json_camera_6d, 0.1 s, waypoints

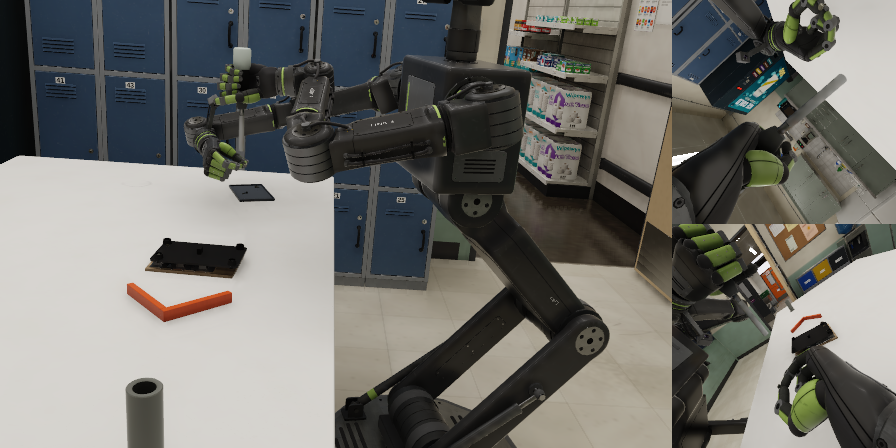R -214 -131 1554, 87 46 -18, -33 27 -90, 0, tips 18 41 106, 19 54 107, 7 45 64, -10 43 57, -22 41 52. L -256 -275 1370, -83 17 -54, 56 18 -81, 0, tips 35 -65 102, 20 -38 68, 6 -37 68, -9 -32 64, -22 -30 62. Base. Camera 507, 7 -95 -31
{"right": {"position": [-0.214, -0.131, 1.554], "rotation": [0.366, -0.845, -0.391, -0.332, 0.274, -0.903], "gripper": 0.000, "thumb": [0.018, 0.041, 0.106], "index": [0.019, 0.054, 0.107], "middle": [0.007, 0.045, 0.064], "ring": [-0.010, 0.043, 0.057], "little": [-0.022, 0.041, 0.052]}, "left": {"position": [-0.256, -0.275, 1.370], "rotation": [0.039, 0.969, 0.243, 0.560, 0.180, -0.808], "gripper": 0.000, "thumb": [0.035, -0.065, 0.102], "index": [0.020, -0.038, 0.068], "middle": [0.006, -0.037, 0.068], "ring": [-0.009, -0.032, 0.064], "little": [-0.022, -0.030, 0.062]}, "base": [0.000, 0.000, 0.000]}

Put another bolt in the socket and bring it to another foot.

{"right": {"position": [-0.209, -0.132, 1.534], "rotation": [0.245, -0.888, -0.390, -0.468, 0.244, -0.850], "gripper": 0.000, "thumb": [0.018, 0.043, 0.104], "index": [0.020, 0.051, 0.105], "middle": [0.007, 0.045, 0.064], "ring": [-0.010, 0.042, 0.057], "little": [-0.021, 0.041, 0.054]}, "left": {"position": [-0.256, -0.275, 1.370], "rotation": [0.047, 0.968, 0.246, 0.568, 0.177, -0.804], "gripper": 0.000, "thumb": [0.034, -0.068, 0.100], "index": [0.021, -0.046, 0.056], "middle": [0.006, -0.043, 0.058], "ring": [-0.009, -0.043, 0.053], "little": [-0.022, -0.041, 0.049]}, "base": [0.000, 0.000, -0.001]}
